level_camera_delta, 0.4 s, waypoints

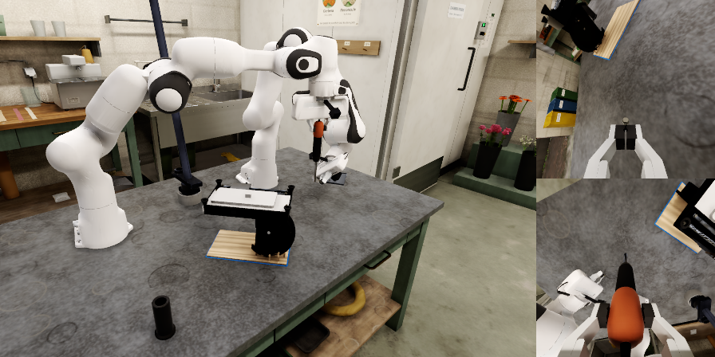R 178 280 1065, 1 100 -2, -93 1 -36, 34. L 238 544 1207, -49 51 -71, -37 61 70, 2. Camera 649, 1 41 91, 100 -2 0

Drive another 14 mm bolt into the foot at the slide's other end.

R500499500500500500466 L483491455503477543498
